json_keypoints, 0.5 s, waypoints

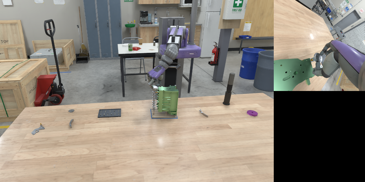R 736 -337 189, -8 -12 -99, 56 -83 6, 10, tips 17 25 104, 18 69 105, 7 33 70, -8 29 64, -17 31 57. Base. Camera 1785 -547 659, -90 9 -42, 10 99 -1
{"arm": {"points": [745.4, -322.5, 307.5, 727.4, -324.3, 187.9, 744.5, -349.4, 189.6], "thumb": [16.8, 25.4, 104.4], "index": [17.5, 68.8, 105.4], "middle": [6.7, 33.0, 70.5], "ring": [-8.2, 29.2, 64.0], "little": [-17.5, 30.9, 56.8]}, "base": [0.0, 0.0, 0.000]}

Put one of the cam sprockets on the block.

{"arm": {"points": [745.6, -324.2, 305.2, 730.0, -330.1, 185.9, 741.2, -346.7, 187.0], "thumb": [16.3, 31.1, 101.8], "index": [18.8, 61.7, 102.2], "middle": [6.6, 33.0, 70.3], "ring": [-8.6, 29.5, 63.4], "little": [-16.3, 30.9, 57.8]}, "base": [-0.1, 0.0, 0.000]}
